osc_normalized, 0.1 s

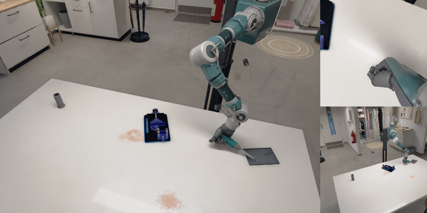R 252 -565 31, 9 -80 -59, -43 51 -75, 0, tips 35 65 102, 20 41 65, 5 36 69, -9 30 66, -21 29 65. Base. Camera 549 -1209 886, -55 51 -66, 68 73 0

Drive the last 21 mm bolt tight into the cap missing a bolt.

[0.017, 0.005, -0.001, 0.000, 0.000, 0.000, 1.00, 0.000, 0.000, 0.000, 0.000, 0.000, 0.000, 0.000, 0.000, 0.000, 0.000, 0.000, 0.000, 0.000, 0.000, 0.000, 0.000, 0.000, 0.000]
